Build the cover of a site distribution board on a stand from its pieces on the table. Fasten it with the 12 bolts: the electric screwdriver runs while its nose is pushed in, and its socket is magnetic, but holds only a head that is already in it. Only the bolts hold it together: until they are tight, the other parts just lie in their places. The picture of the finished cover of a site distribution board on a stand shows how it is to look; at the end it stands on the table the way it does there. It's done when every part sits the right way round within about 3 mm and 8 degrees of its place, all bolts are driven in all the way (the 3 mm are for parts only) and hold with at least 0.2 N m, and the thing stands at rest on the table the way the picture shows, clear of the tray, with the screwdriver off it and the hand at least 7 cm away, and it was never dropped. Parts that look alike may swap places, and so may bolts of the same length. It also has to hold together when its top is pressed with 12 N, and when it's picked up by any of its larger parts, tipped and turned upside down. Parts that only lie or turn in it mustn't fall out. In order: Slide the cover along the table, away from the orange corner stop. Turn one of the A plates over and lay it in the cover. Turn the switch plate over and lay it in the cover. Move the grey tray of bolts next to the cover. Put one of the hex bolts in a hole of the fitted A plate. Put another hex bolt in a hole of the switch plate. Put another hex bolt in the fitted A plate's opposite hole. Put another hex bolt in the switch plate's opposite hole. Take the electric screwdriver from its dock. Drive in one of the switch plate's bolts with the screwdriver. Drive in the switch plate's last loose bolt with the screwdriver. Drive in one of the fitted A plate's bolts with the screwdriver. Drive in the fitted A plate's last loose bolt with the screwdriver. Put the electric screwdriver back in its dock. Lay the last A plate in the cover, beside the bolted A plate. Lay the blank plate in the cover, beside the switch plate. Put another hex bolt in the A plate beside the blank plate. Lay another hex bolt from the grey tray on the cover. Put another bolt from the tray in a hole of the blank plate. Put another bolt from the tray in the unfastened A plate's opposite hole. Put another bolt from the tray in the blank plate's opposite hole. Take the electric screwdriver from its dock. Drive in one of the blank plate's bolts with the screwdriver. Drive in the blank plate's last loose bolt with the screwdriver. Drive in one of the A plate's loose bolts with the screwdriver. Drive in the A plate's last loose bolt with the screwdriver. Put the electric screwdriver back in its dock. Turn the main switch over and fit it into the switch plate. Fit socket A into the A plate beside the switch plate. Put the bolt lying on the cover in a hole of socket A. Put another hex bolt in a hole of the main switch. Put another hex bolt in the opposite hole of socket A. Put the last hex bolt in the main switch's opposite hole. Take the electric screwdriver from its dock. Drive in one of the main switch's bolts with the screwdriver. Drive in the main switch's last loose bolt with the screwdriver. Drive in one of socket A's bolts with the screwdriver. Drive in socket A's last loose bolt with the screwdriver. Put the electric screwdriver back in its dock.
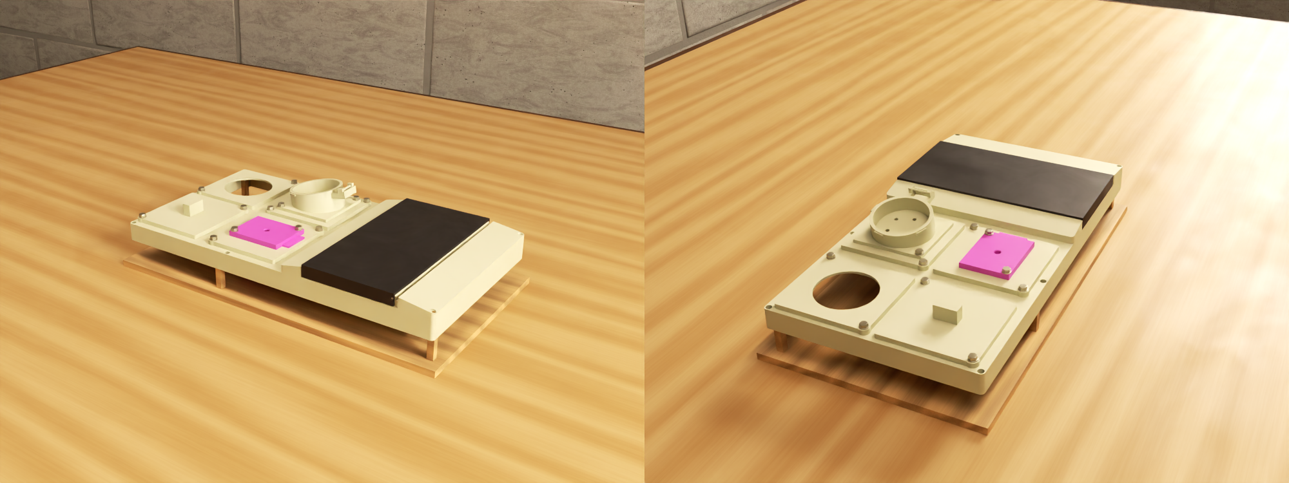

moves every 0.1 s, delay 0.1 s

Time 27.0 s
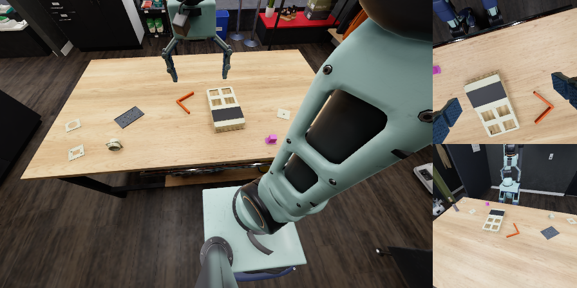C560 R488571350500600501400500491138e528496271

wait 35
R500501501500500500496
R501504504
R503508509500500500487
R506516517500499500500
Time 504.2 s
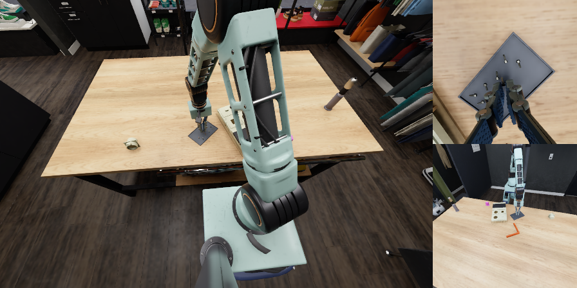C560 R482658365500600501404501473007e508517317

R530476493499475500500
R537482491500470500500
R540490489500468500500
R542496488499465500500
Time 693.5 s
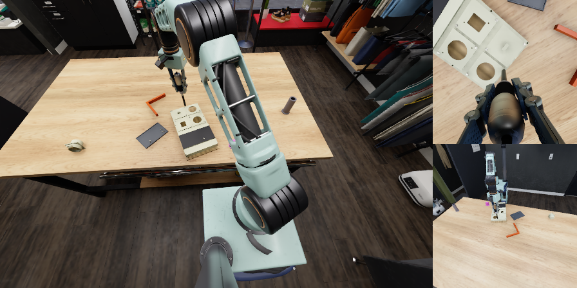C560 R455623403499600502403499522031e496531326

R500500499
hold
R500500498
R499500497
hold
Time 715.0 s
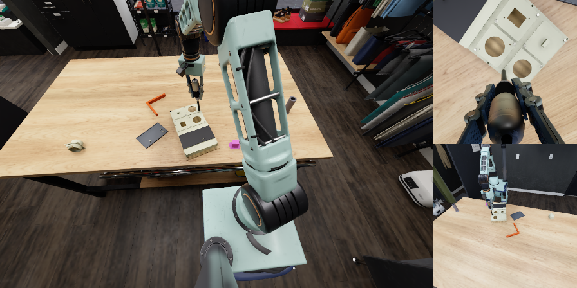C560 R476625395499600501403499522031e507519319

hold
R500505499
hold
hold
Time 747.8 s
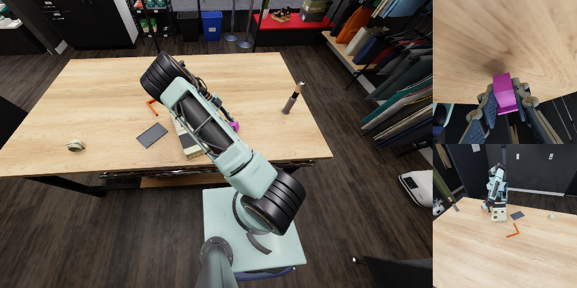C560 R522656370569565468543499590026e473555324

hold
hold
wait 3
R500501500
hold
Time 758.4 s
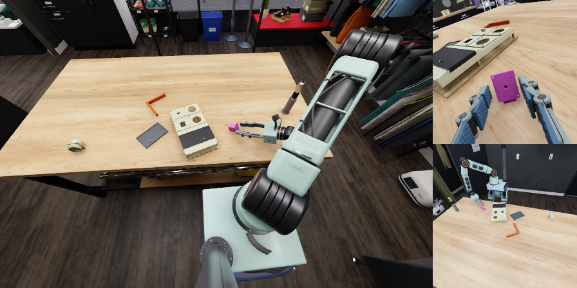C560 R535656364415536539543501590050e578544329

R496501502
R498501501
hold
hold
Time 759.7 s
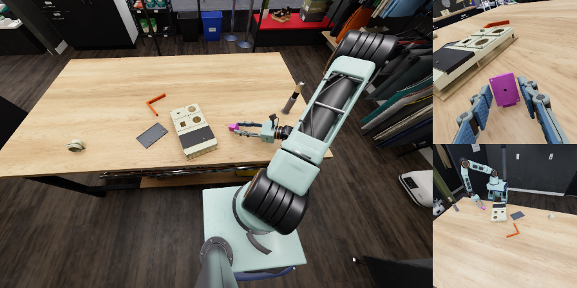C560 R533656365415536539543501590040e578545330

hold
hold
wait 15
R500498500
R500494500
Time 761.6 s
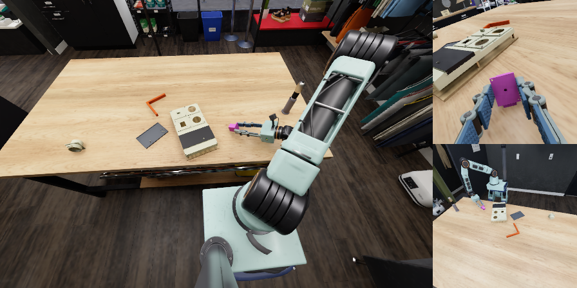C560 R533656365415536539543501590039e578545330

R500488501499500499500
R499482503
R496476510499501498500
R494472518498503496500
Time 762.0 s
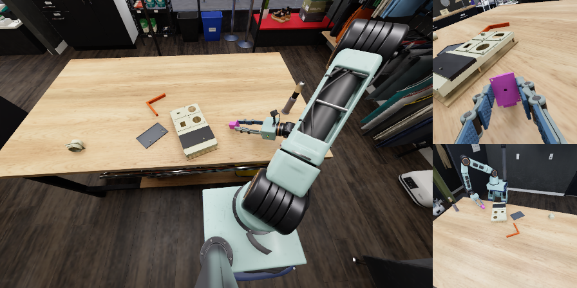C560 R532650366416538539543501590039e575539328

R490470525496504494500
R488470530495505492500
R486472533495507491500
R483475535494508490500
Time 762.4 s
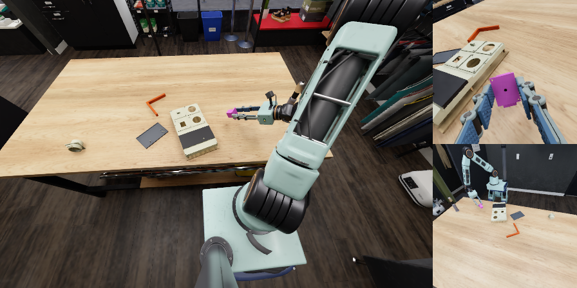C560 R529639376422547541548502588039e563524322

R479480535492508489500
R476486534491509489500
R471492530490510488500
R466497524488511487500
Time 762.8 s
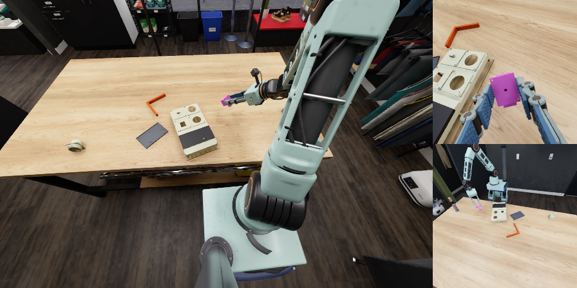C560 R518630393438566543560504580039e546513315

R461500515487511487500
R458500508487511488500
R457500500487511489500
R456500492487511490500
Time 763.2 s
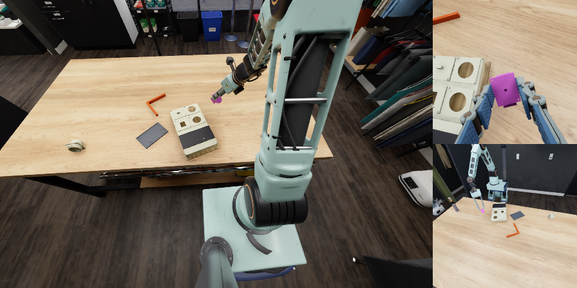C560 R501630398459584536573506569039e529509311

R455503486487510491500
R457506482488509492500
R458510478489509494500
R461512476490508495500
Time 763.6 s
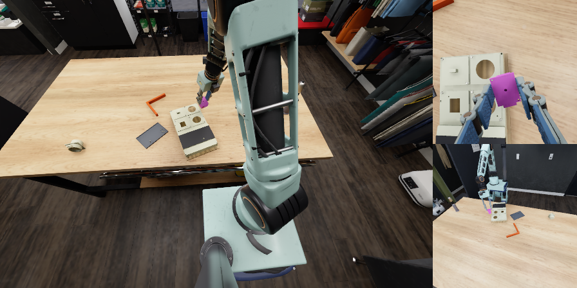C560 R485631393474593525581507558039e510510307

R464511474490507495500
R465507472490507496500
R467502471490507497500
R470500473491506497500
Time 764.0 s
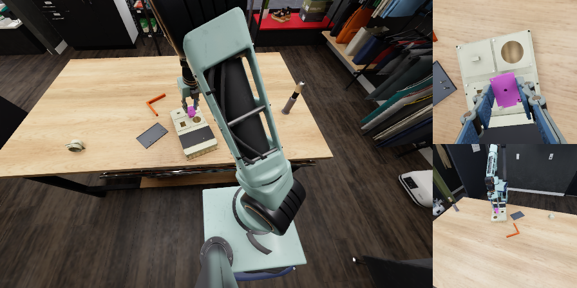C560 R467636380484598512589509546039e495513303

R475502478493504497500
R482505484496503498500
R491506492498502500500
R497505497
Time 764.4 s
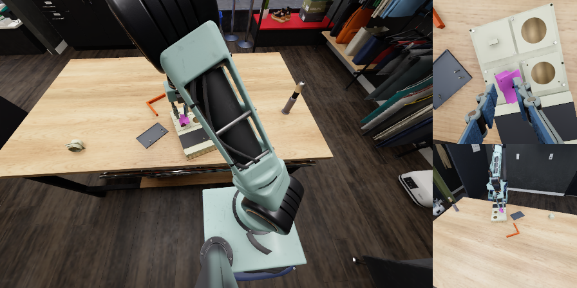C560 R458637371488599505592509539035e488516299

R499504499499500500500
R500499500500500500500
hold
hold
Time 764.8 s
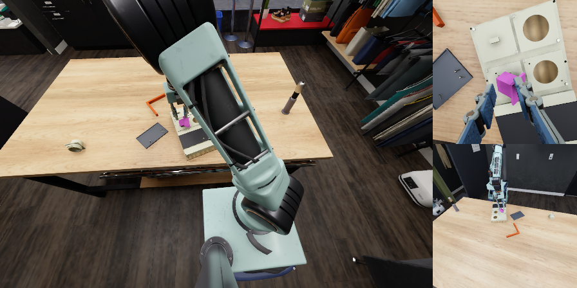C560 R457638371488599504592509539033e487516299

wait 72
R500500500500500500503
R500499500
R500497500500500500510e497500497
R501493501
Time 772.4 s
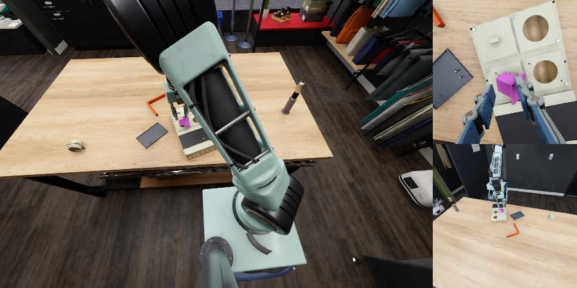C560 R457637371488599504592509539036e487516299

R502490501500500501503
R504491501500500505500
R506494500500500510500
R509499500500501516500
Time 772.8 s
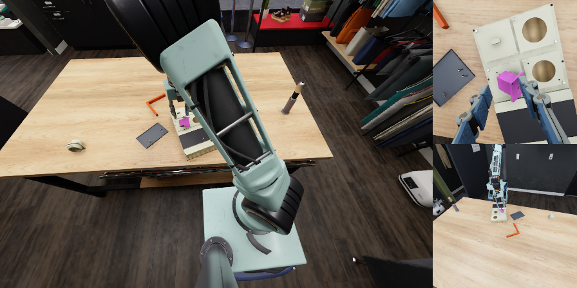C560 R458634371485599504591512539048e489514298

R512503500501501522500
R514504500501501525500
R515505500501500525500
R514507500502499525500
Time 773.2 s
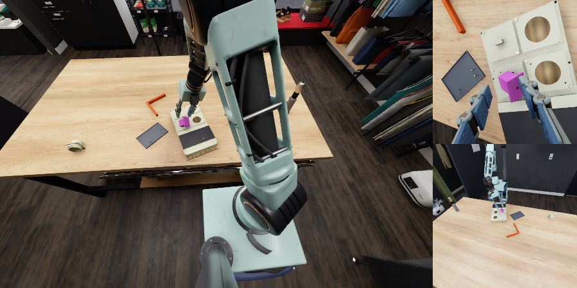C560 R462635371457590505584538538048e505510304

R514509501502498525500
R515510502503498524500
R515511502504498523500e524528540
R511508501503498518500
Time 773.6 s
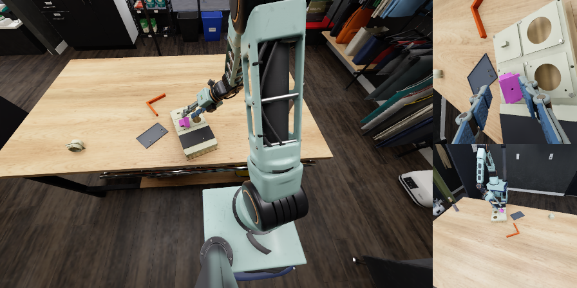C560 R468638371428569507565564541048e519515319

R507505500502499512500
R503502500501499506500
hold
hold
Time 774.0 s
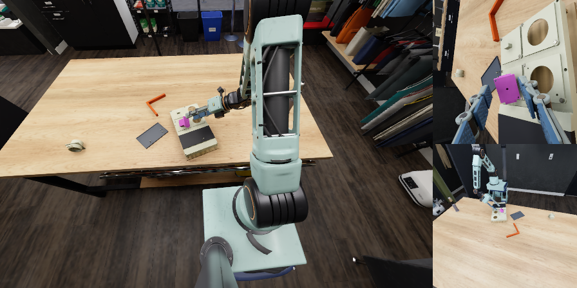C560 R472640372415553507550574545048e525524329

hold
hold
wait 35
R498502500499500501500
R495504501499500501503
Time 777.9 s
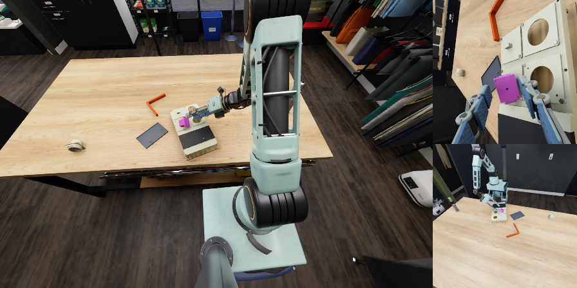C560 R472641372415553507550574545048e525524329

R492507501499500501503
R491508501499500500503
R492506501500500500496
R494503501
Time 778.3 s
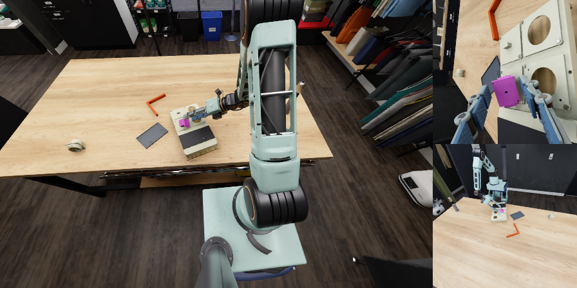C560 R468643372415552506549575544051e524526331

R495503500
R496503500
R497502501
R498501501
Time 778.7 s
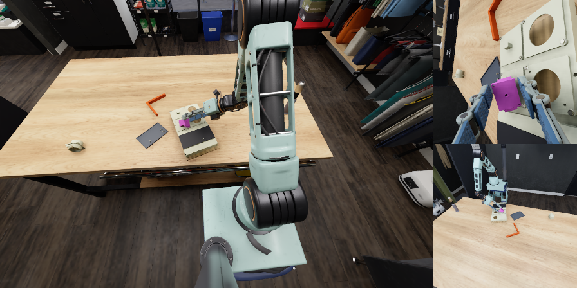C560 R466645372415552506549575544047e523527332

hold
hold
R500500500
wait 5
R499500500
hold
R498500499500500500486
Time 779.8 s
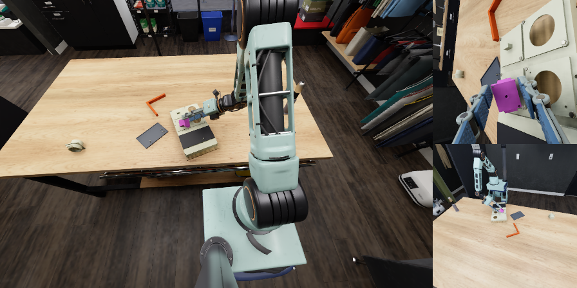C560 R466645373415552506549575544047e522528332

hold
hold
hold
hold
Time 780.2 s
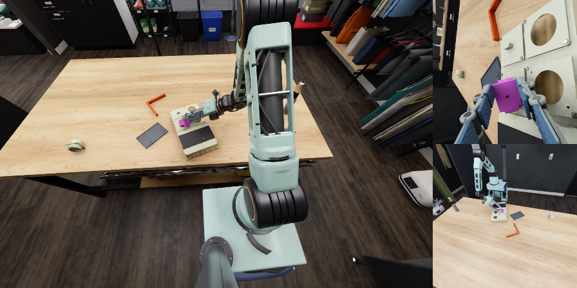C560 R465645372415552506549575544039e522527332

hold
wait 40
R500498500
R500496500
R501491501500500499500
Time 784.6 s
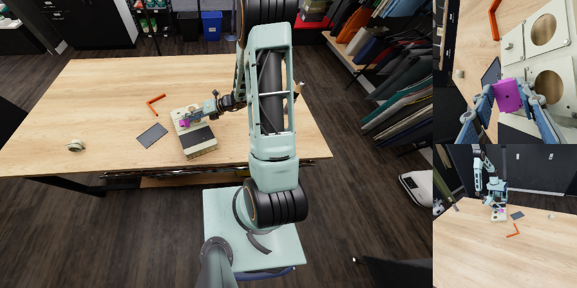C560 R465644372415552506549575544039e522527332

R504485501499500498500
R512482499499499493500
R523483496499498486500
R535486494498497478500
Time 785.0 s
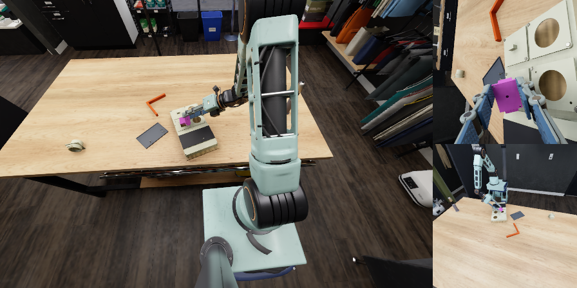C560 R467639372417556506552573544039e522522326

R542490493498497473500
R547492494498497470500
R548493495498496469500
R546492496499494471500
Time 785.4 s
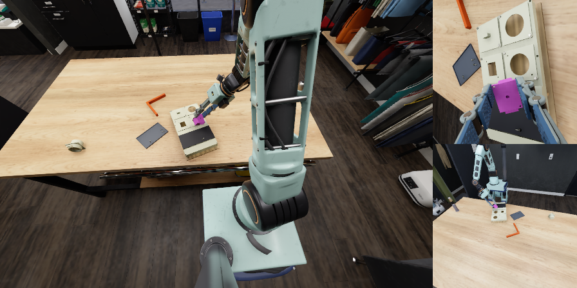C560 R485634369443582501574550545039e519510310

R542492498500490473500
R533492499502484477500
R524493502503477482500
R518493503504472486500
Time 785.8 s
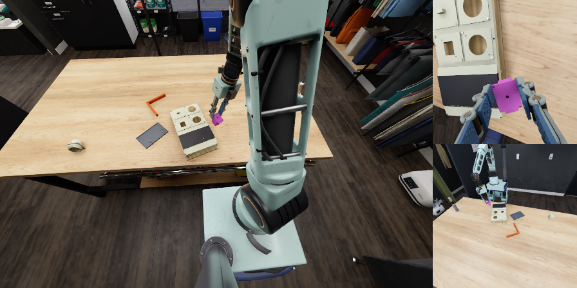C560 R503630368479598497580519557039e514506302

R514494504504470489500
R509495504504470492500
R503497503503470494500
R497498502502468496500
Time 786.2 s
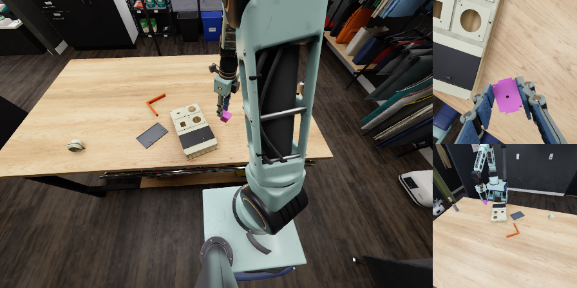C560 R510628370497600498550503587039e513505300

R492499501501468498500
R489500501500468499500
R488500501500469500500
R486500501500468501500
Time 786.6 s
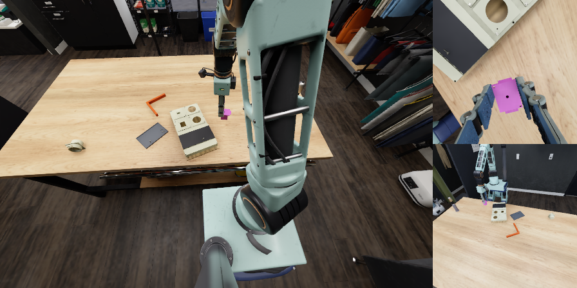C560 R507627371501600500503500600039e513505300

R486500501500468501500
R487500500500469500500
R487500500500468500500
R487500500500468500500
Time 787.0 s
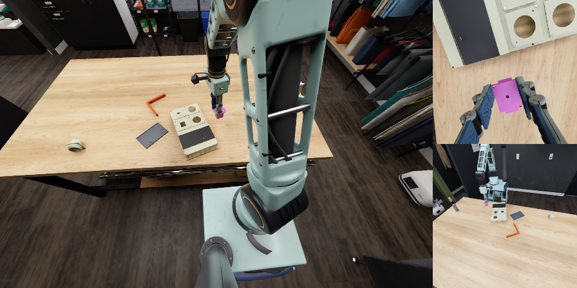C560 R501627371501600500456500590039e514505301

R487501500500468500500
R487500500500468500500
R486500500500468500500
R486500499500468500500
